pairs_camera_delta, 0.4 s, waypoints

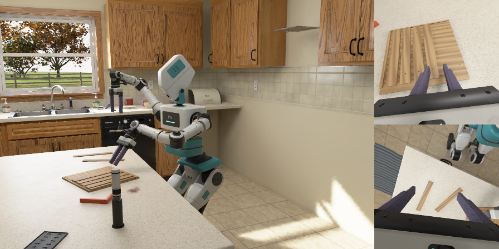R -503 -97 2381, 1 99 16, 60 12 -79, 128. L -435 226 1973, -48 83 -29, -66 -13 74, 40. Base. Camera 594, -1 -99 -16

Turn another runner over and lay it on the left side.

R: position x=+0 y=+0 z=+0 | L: position x=-32 y=-26 z=+135 rotation rx=+0.1 ry=+21.2 rz=+3.5 grip=+21 | base forward=+0 left=+0 turn_left=+0.0
